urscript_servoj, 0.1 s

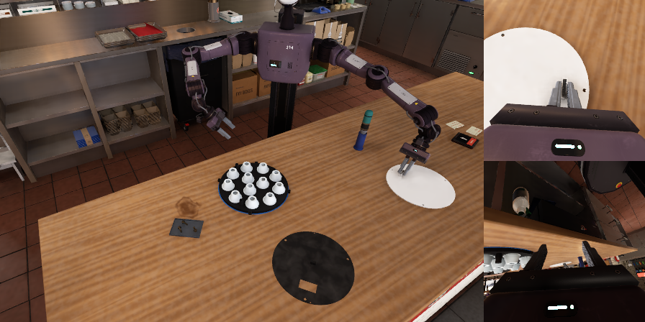R joints 77 58 -86 86 -64 36 36, 502 -185 71, -9 71 -70, -99 0 14, 70. L joints 78 57 -108 18 -52 55 -144, 548 637 24, 47 -32 -82, -56 -83 1, 11. Torso joints 630. Base. Camera 1713 191 928, -74 -19 -64, -25 97 0
servoj([1.3418, 1.0053, -1.5067, 1.4970, -1.1215, 0.6317, 0.6243]) # right
rq_move(93) # right
servoj([1.3550, 1.0002, -1.8777, 0.3145, -0.9148, 0.9674, -2.5193]) # left
rq_move(230) # left
set_torso([0.630])
set_base([0.000, 0.000, 0.0000])

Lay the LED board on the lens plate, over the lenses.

servoj([1.3413, 1.0063, -1.5064, 1.4978, -1.1208, 0.6317, 0.6244]) # right
servoj([1.3636, 1.0026, -1.8812, 0.3187, -0.9203, 0.9652, -2.5211]) # left
rq_move(254) # left
set_base([0.000, 0.000, 0.0003])
